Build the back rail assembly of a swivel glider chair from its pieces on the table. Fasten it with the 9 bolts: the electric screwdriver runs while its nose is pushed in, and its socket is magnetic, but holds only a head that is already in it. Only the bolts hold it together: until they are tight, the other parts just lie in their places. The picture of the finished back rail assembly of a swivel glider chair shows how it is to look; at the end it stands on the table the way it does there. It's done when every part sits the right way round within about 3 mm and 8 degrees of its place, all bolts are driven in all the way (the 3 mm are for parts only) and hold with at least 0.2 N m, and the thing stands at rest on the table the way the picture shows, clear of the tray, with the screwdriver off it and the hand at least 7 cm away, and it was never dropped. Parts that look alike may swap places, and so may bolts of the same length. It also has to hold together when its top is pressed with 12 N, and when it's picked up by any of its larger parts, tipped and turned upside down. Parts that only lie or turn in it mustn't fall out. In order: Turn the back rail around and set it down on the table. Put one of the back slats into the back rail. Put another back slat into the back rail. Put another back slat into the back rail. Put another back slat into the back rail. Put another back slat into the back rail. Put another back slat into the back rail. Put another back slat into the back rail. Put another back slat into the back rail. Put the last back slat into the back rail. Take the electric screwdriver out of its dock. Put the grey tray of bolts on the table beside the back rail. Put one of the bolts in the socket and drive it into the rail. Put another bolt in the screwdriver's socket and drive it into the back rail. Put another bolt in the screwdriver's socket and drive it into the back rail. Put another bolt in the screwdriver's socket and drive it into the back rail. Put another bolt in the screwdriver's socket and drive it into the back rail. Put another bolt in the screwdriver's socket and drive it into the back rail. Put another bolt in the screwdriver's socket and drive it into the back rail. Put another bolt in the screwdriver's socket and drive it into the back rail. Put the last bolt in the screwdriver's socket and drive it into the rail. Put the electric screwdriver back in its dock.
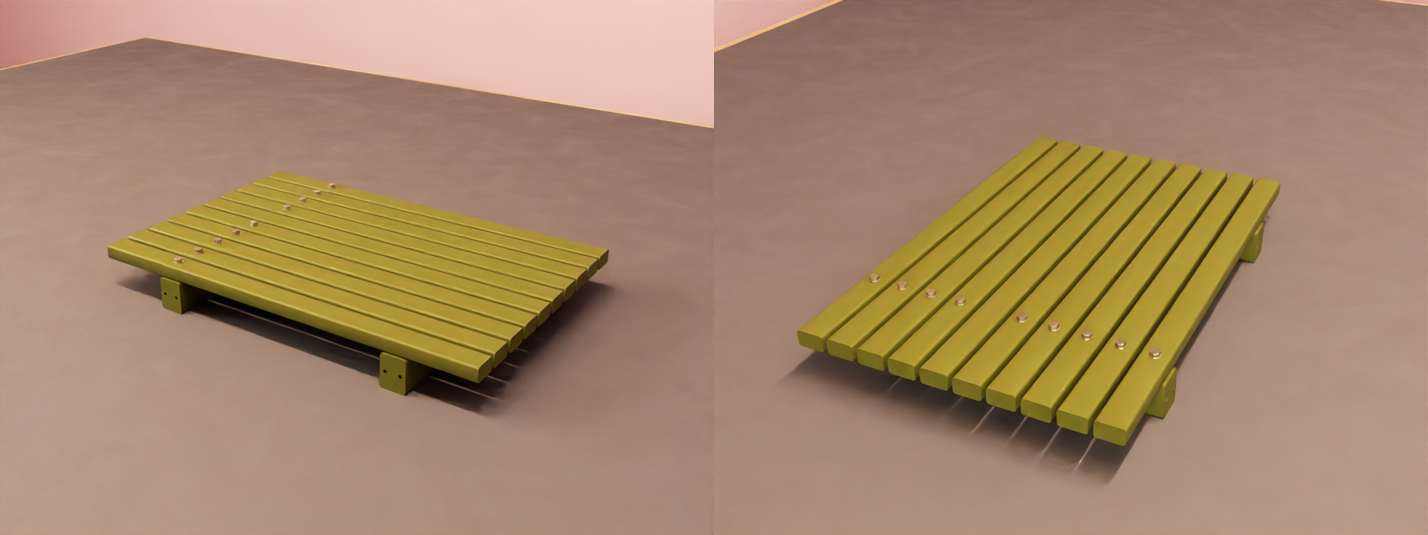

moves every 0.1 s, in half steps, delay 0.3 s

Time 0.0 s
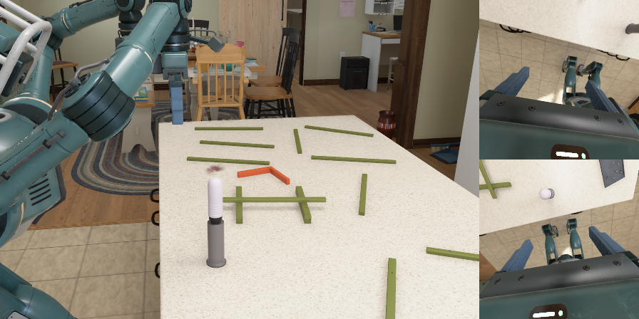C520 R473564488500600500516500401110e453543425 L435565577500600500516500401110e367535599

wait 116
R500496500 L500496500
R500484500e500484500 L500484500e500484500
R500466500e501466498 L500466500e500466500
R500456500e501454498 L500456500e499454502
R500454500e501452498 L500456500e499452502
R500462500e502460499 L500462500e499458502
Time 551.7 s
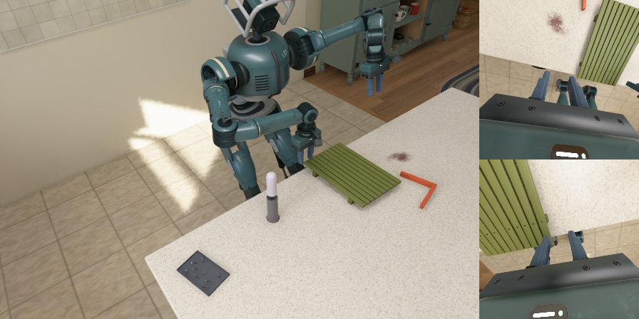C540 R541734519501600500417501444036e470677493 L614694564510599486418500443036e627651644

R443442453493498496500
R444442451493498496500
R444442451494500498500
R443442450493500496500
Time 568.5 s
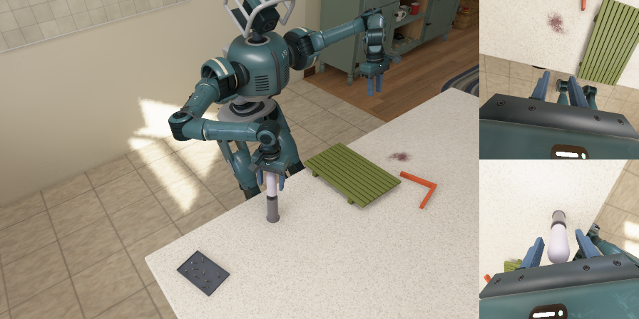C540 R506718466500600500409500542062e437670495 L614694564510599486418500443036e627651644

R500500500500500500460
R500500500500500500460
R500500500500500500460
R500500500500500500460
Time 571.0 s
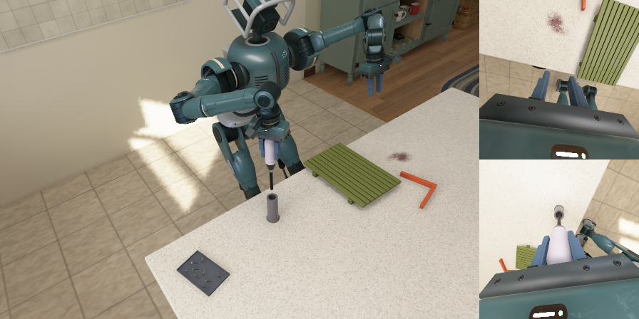C540 R506686466500600500409500542033e441654496 L614694564510599486418500443036e627651644

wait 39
R500498503
R509496510500504500500
R522496518500510500500
R540496533499518502500
R557498547500524500500
R570496556500528500500
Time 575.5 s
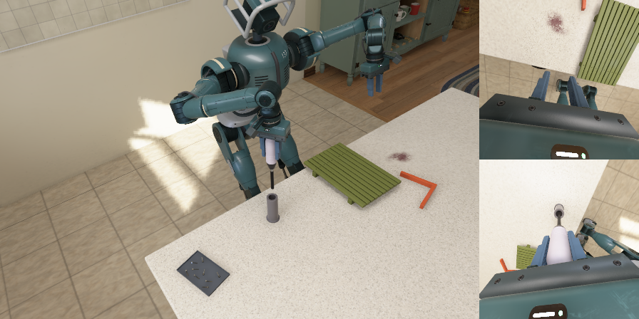C540 R507685468500600500410500544033e442654496 L614694564510599486418501443036e627651644

R575496560500530500500e554480498
R575494563500530500500
R571496562500530500500
R566496558500528497500
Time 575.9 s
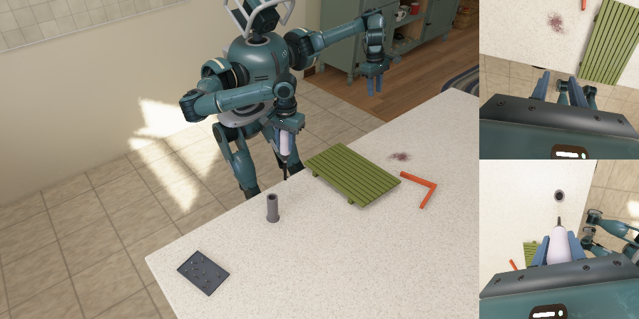C540 R521685479500600500420500560033e450653495 L614694564510599486418501443036e627651644

R557494550500526497500
R545494540500520500500
R529496524500512500500
R514498512500506500500
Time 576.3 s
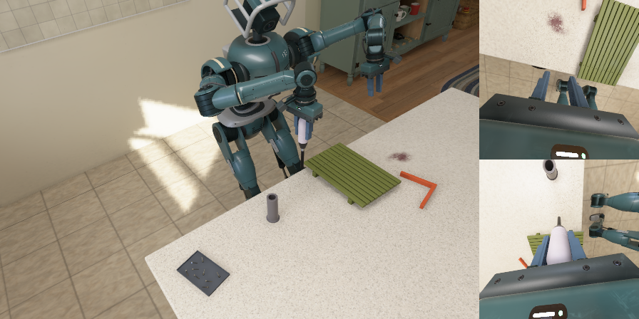C540 R536685492500600500435500576033e462649495 L614694564510599486418501443036e627651644

hold
R500498500
hold
hold
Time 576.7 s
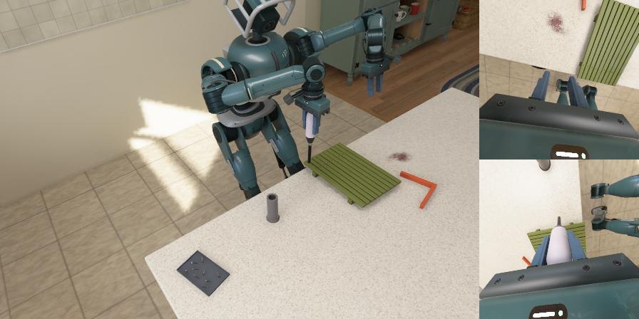C540 R541684497500600500442500581033e469647497 L614694564510599486418501443036e627651644

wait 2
B500498500
B500495500
B500491500
B500488500
B500486500
B500483500
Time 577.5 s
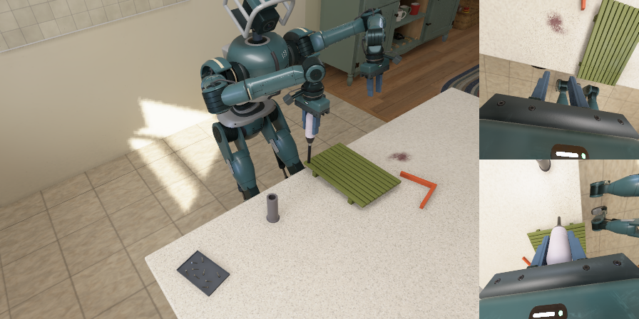C540 R541684496500600500442500581033e468647496 L613694564510599486418500443036e626651644

B500480500
B500478501
B500475501
B500473500
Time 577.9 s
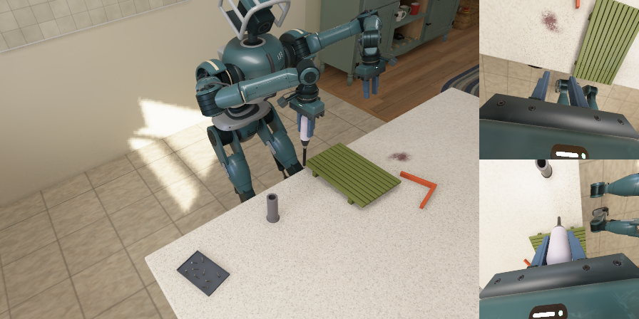C540 R536684492500600500442500581033e463647492 L608694560510599486418500443036e621651640

B500471500
B500469500
B500467501
B500466501
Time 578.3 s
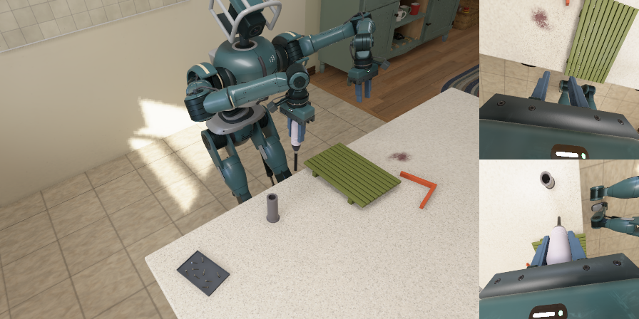C540 R527684486500600500442500581033e454647486 L599694554510599486418500443036e612651634

B499464500
B499463500
B500462501
B500462501
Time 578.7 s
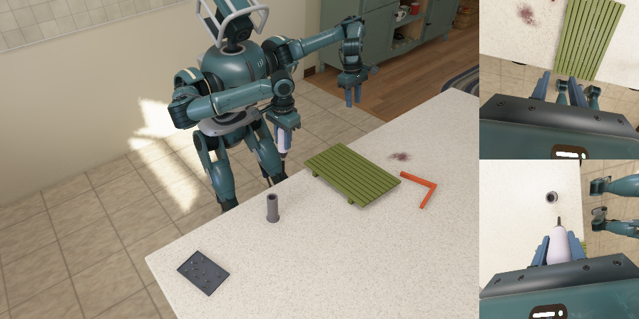C540 R515684478500600500442500581033e443647478 L588694546510599486418500442036e600651626

B500461500
B500461500
B500461501
B500462501
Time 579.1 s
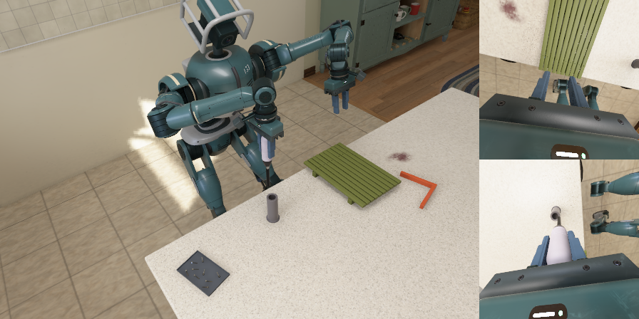C540 R502684468500600500441500581033e429647468 L574694537510599486418500442036e586651616

B500462500
B500463500
B500464500
B500466501
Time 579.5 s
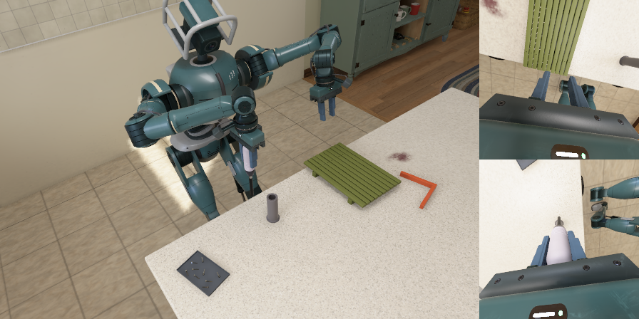C540 R488684458500600500441500581033e415647458 L560694527510599486418500442036e572651607

B500467501
B500469500
B500471500
B500473500
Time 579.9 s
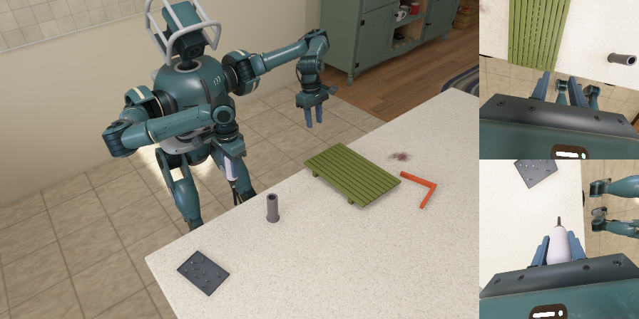C540 R475684449500600500441500581033e402647449 L547694517510599486418500442036e559651597

B500475501
B500477500
B500480500
B499483500
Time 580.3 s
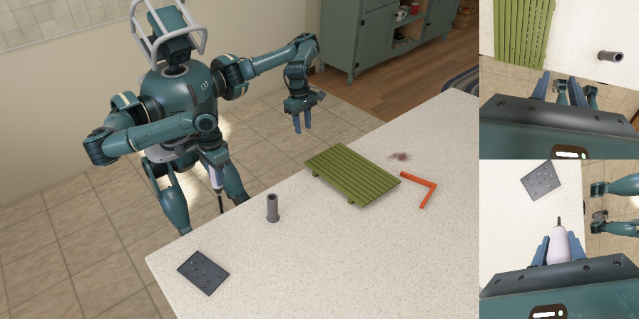C540 R464684441500600500441500581033e392647441 L536694510510599486419501442036e549651590

B499486501
B500488500
B501491500
B500494500
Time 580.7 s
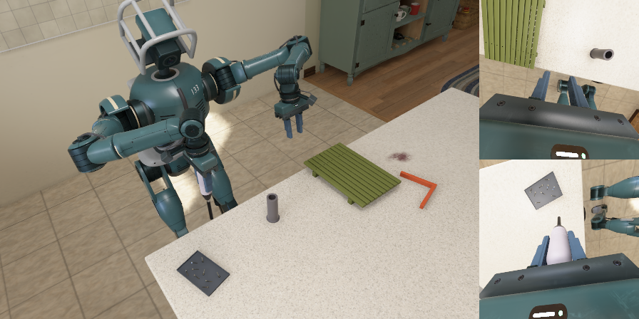C540 R457684436500600500441500581033e384647436 L529694505510599487419501442036e541651585

hold
B500499494
B500500479
B500500461
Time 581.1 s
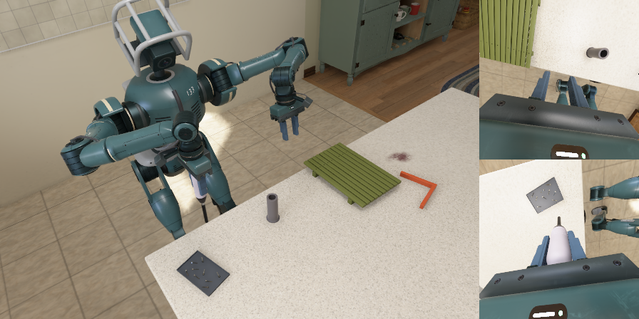C540 R454684434500600500441500581033e381647433 L526694502510599487419501442036e538651582

B500500447
B500500441
B500500441
B500500447
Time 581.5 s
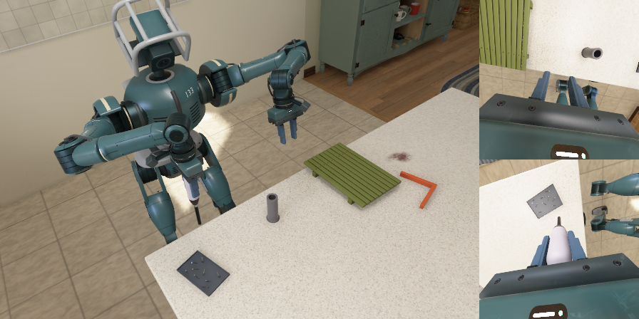C540 R446684431500600500446500584033e374647435 L523694495509599486415500447036e539651574

B500500460
B500500477
hold
hold
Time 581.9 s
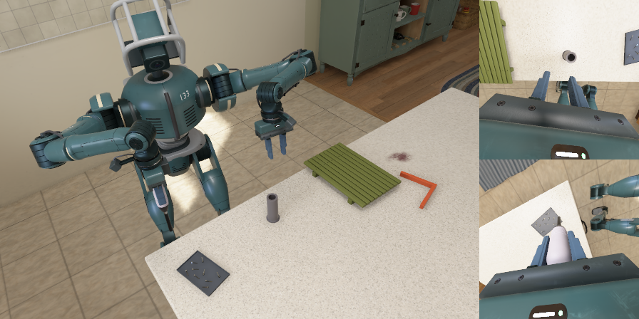C540 R425684427500600500462500593033e354647443 L511694476507599485407501463036e542651551

hold
hold
hold
hold
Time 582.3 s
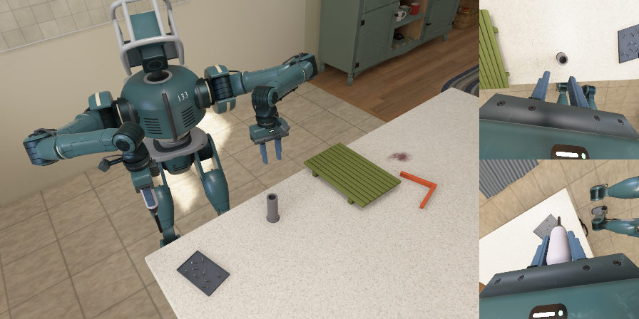C540 R420684426500600500466500594033e350647446 L508694472506599484406501467036e542651545

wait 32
L498500499500500500540
L491506492500498500540
L480514483502496501540
L466524466503492503540
L452534452503488503540
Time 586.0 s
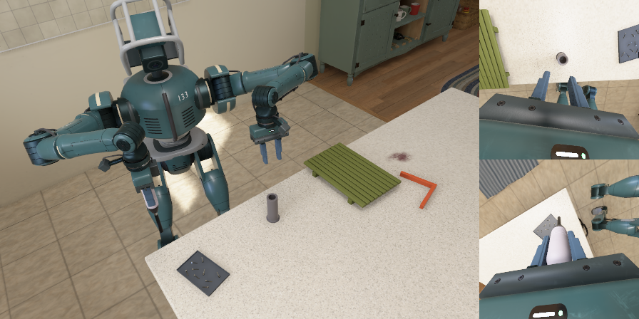C540 R420684426500600500466500594033e350647446 L508694472506599484406500467037e542651545

L442542444503486503540
L438544440502484504537
L438544440503484505500e460498420
L438544440503484505500
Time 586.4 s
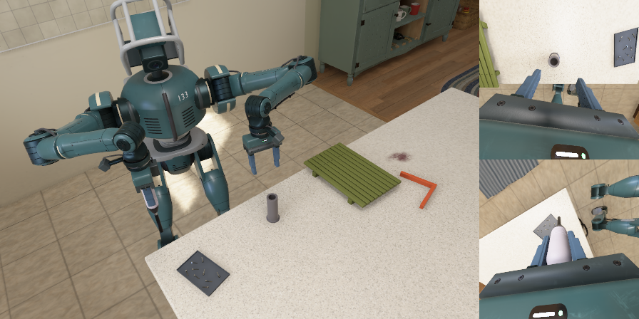C540 R420684426500600500466500594033e350647446 L501699465506599487408500461073e539650535

L436546439502484504500
L435546438503486503500
L435546438503486503500
L435546438502484504500
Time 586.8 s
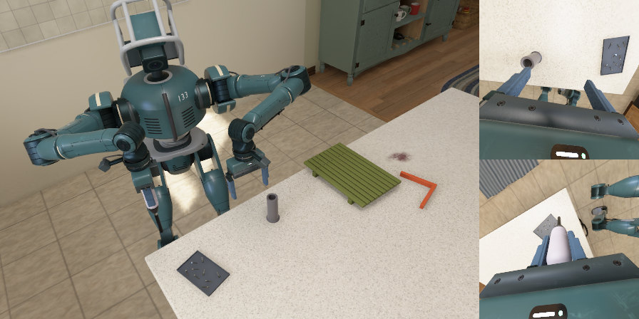C540 R420684426500600500466500594033e350647446 L487709452504599490413499450109e530650517

L435544438502484504500
L435544438503484503500e423526439
L436542439503484503500
L439540439503484503500
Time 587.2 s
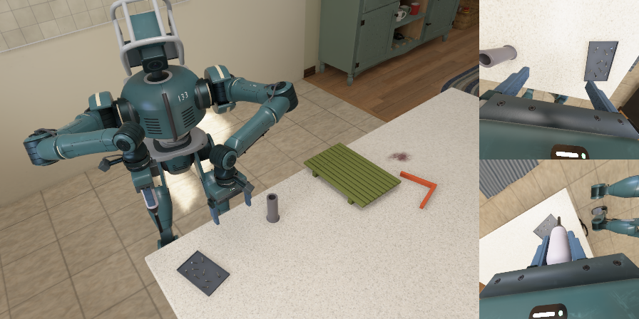C540 R420684426500600500466500594033e350647446 L473720438503600494420499440110e517655500

L439542439503486503500
L441542440503486503500
L453544453503488503500
L470546470502492501500
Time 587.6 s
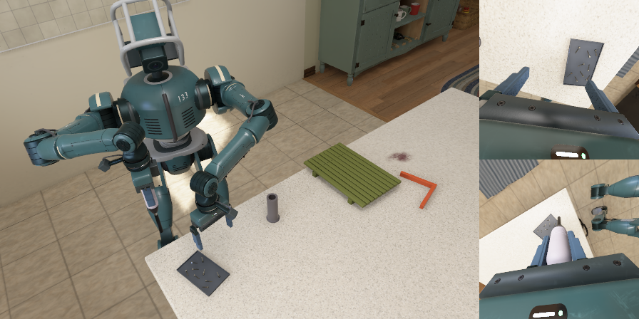C540 R420684426500600500466500594033e350648446 L458730424501600498428499430110e499662487

L487540484
L497526495
L501514498
hold
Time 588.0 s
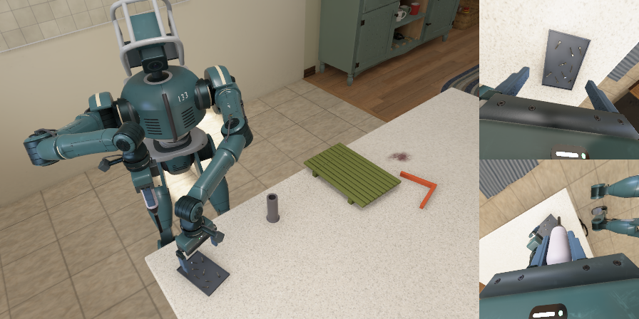C540 R420684426500600500466500594033e350648446 L448740414500600501435501424110e480672481

hold
hold
hold
hold
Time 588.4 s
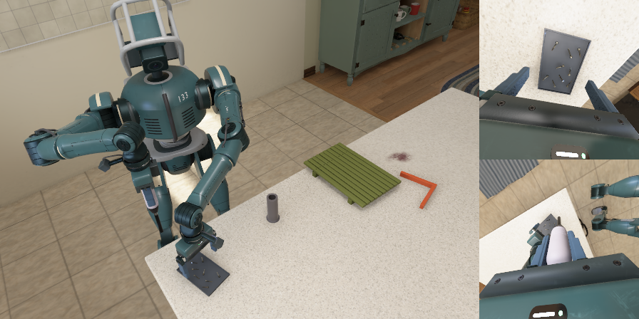C540 R420684426500600500466500594033e350648446 L448743413500600500435500424110e478675480

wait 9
L500504500
L498514499
L498526499
L496536499
L496540499
L498538499
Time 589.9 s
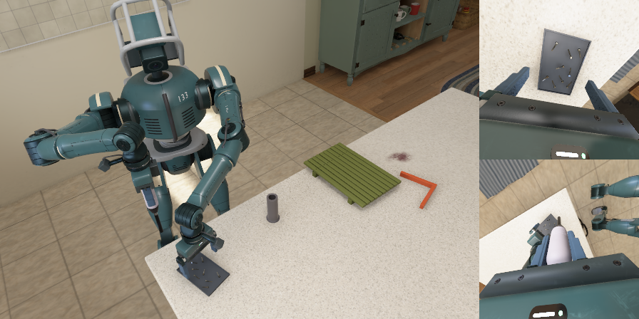C540 R420684426500600500466500594033e350648446 L448745413500600500435500424110e478675480

L500532500
L499524502
L502512501
L502504501
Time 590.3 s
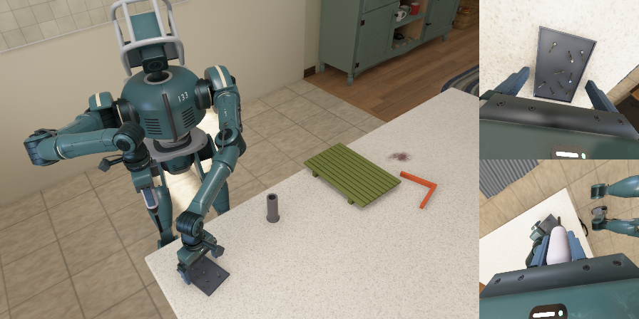C540 R420684426500600500466500594033e350648446 L447753413500600500435500424110e475681480

L500502500
hold
L500500500500500500460
L500500500500500500460
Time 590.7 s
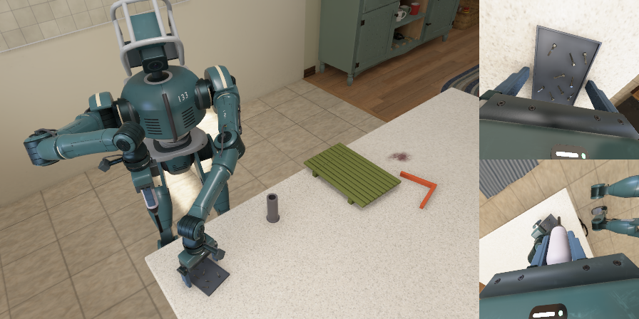C540 R420684426500600500466500594033e350648446 L447756413500600500435500424110e474683481

L500500500500500500460
L499500502500500500460
L499500502500500500490
L499500502500500500490
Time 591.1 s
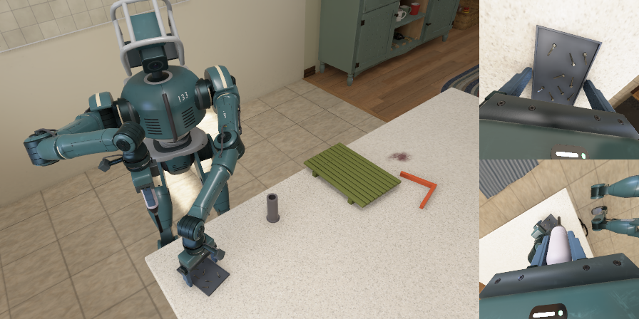C540 R420684426500600500466500594033e350648446 L447756413500600500435500424097e474683481

L500496500500500500490
L500488500
L500474500
L498456499
L500440497
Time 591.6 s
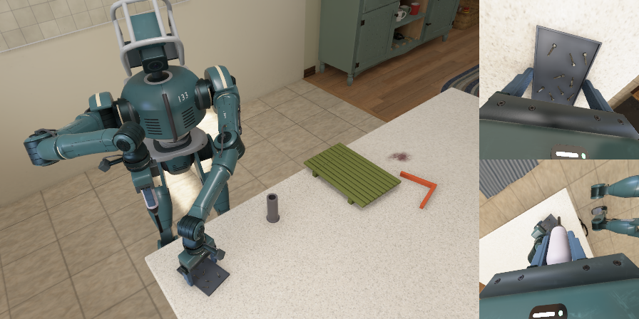C540 R420684426500600500466500594033e350648446 L447756413500600500435500424096e474683481

L498440499
L500448500
L500462500
L502472501
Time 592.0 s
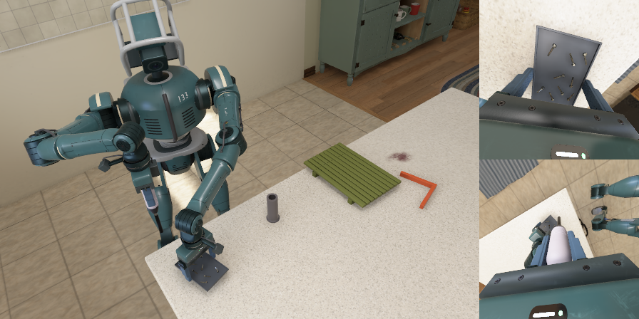C540 R420684426500600500466500594033e350648446 L447748413500600500435500424096e476679480

hold
hold
hold
hold
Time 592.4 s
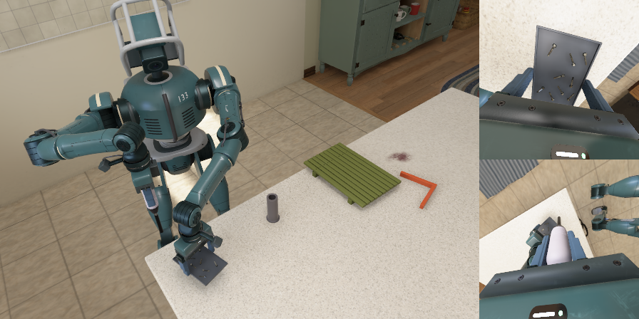C540 R420684426500600500466500594033e350648446 L447741413500600500435500424096e478674480

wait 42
L505488504
L512480510499504502500
L525466520499508502500
L538450532500512500500
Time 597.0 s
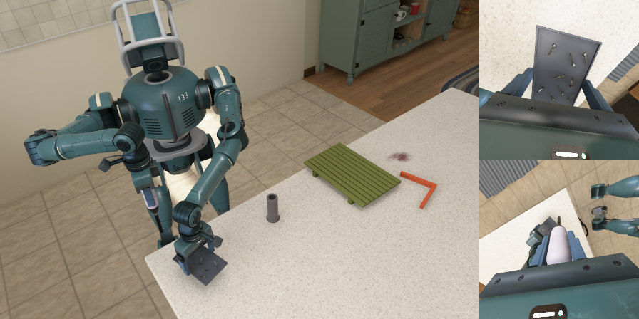C540 R420684426500600500466500594033e350648446 L447741413500600500435500424096e478674480

L546438541500514500500e573450522
L550434547500516500500
L553432549500518500500
L553428549500518500500
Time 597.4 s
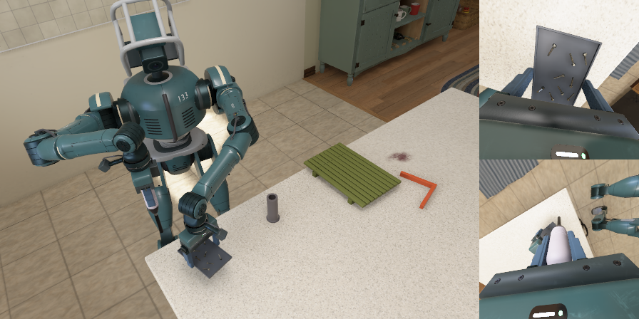C540 R420684426500600500466500594033e350648446 L452736417500600500430500428096e488669483

L553430546501518498500
L552430544501518498500
L555430543500518500500
L555430546500518500500e553466549
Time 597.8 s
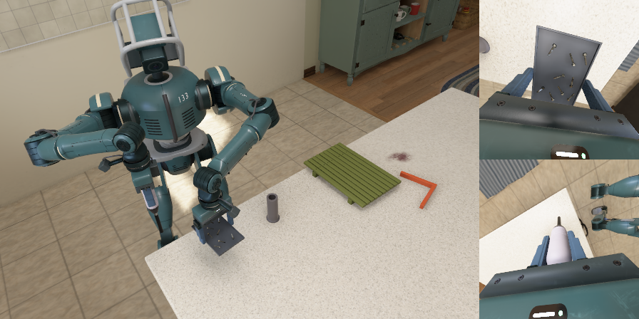C540 R420684426500600500466500594033e350648446 L464722428500600499422499438096e505659491

L554430548502518501500
L551428545502518501500
L551430545500518500500
L549432544500516500500
